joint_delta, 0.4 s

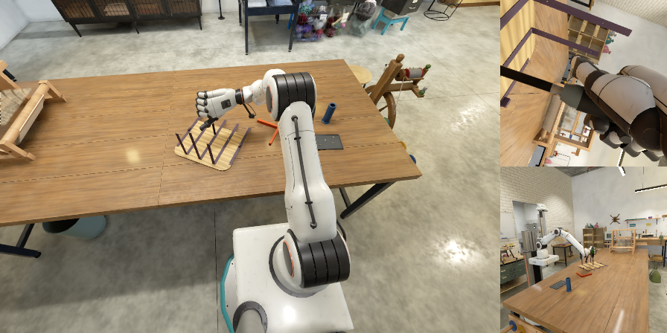R joints -2 56 75 56 97 125, 760 301 171, 60 74 -28, -75 65 11, 0, tips 92 136 112, 31 60 108, 7 57 92, -17 59 83, -41 64 74. Torso joints 497. Base. Camera 12 149 789, 53 -6 -85, -12 -99 0

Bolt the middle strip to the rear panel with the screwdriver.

R499506490498498508500t500500500i501502496m500502497r500502499l500500500 B500500500
